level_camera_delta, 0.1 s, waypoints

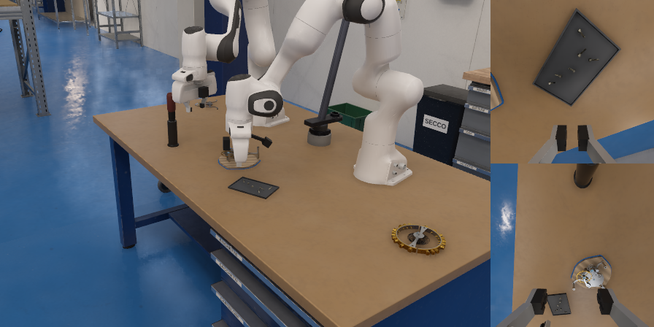R -175 505 1670, 1 100 0, 63 0 77, 57. L -10 611 1409, 0 100 0, 8 0 -100, 12. Camera 713, 1 40 92, 100 -2 0

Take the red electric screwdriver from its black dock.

R440462571500505500497 L501499499500500500500
